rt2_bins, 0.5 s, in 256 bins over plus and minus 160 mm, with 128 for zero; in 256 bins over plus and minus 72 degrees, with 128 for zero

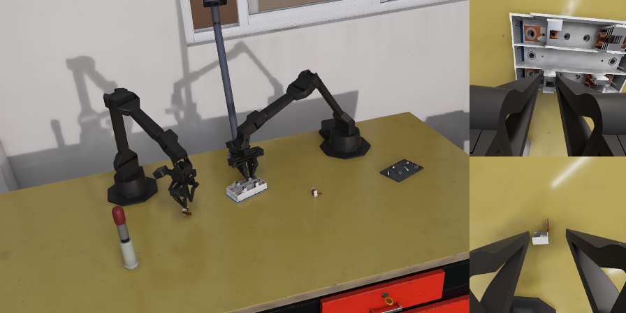R 318 -270 61, -1 0 -100, 82 -57 0, 43. L 203 -6 43, 1 1 -100, 37 -93 0, 17. Camera 1875 -343 1095, -86 15 -49, 23 97 -10

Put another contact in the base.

0 128 128 106 127 129 128 189 128 127 156 127 128 128 187
